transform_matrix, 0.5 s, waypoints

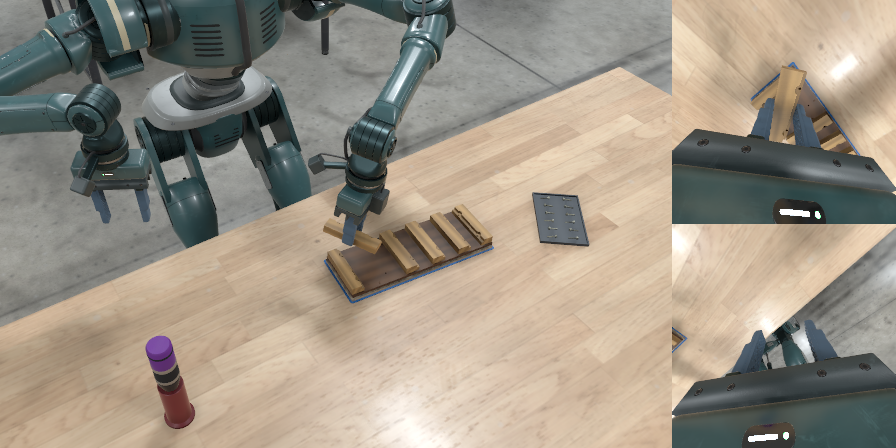R 330 -329 184, 0 0 -100, -50 -87 0, 56. L 508 14 106, -7 -11 -99, -52 85 -6, 27. Base. Camera 1199 -473 949, -60 39 -70, 54 84 1
right matrix: 0.866 -0.500 0.004 0.330 -0.500 -0.866 0.003 -0.329 0.002 -0.005 -1.000 0.184; gripper: 0.056
left matrix: -0.854 -0.517 -0.066 0.508 -0.508 0.854 -0.113 0.014 0.115 -0.063 -0.991 0.106; gripper: 0.027
base: 0.000 0.000 0.000

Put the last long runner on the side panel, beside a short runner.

right matrix: 0.866 -0.500 0.004 0.330 -0.501 -0.866 0.002 -0.329 0.003 -0.004 -1.000 0.183
left matrix: -0.997 0.077 -0.005 0.519 0.078 0.997 -0.013 0.048 0.004 -0.013 -1.000 0.065; gripper: 0.000
